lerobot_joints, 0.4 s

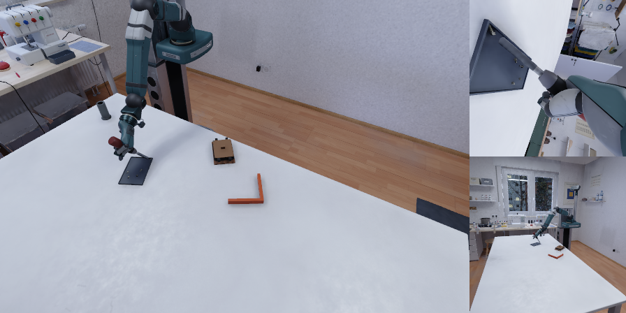R joints 75 61 86 -33 -66, 230 -719 93, -37 -75 -55, 88 -46 4, 0, tips 35 64 103, 20 39 66, 5 39 65. Torso joints 641. Base. Camera 942 -1101 780, -31 63 -71, 89 46 2
{"j1.pos": 74.8, "j2.pos": 61.1, "j3.pos": 86.4, "j4.pos": -33.1, "j5.pos": -66.4, "grip.pos": 0, "thumb_x.pos": 34.8, "thumb_y.pos": 64.5, "thumb_z.pos": 102.6, "index_x.pos": 20.1, "index_y.pos": 38.8, "index_z.pos": 65.8, "middle_x.pos": 5.2, "middle_y.pos": 39.1, "middle_z.pos": 64.6, "t1.pos": 640.8, "forward.pos": 0.0, "left.pos": 0.0, "turn_left.pos": 0.0}

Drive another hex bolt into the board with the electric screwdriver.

{"j1.pos": 76.7, "j2.pos": 63.9, "j3.pos": 76.5, "j4.pos": -13.4, "j5.pos": -57.8, "grip.pos": 0, "thumb_x.pos": 34.2, "thumb_y.pos": 65.6, "thumb_z.pos": 102.0, "index_x.pos": 22.1, "index_y.pos": 46.9, "index_z.pos": 56.9, "middle_x.pos": 5.7, "middle_y.pos": 47.4, "middle_z.pos": 57.5, "t1.pos": 640.9, "forward.pos": 0.2, "left.pos": 0.0, "turn_left.pos": 0.0}
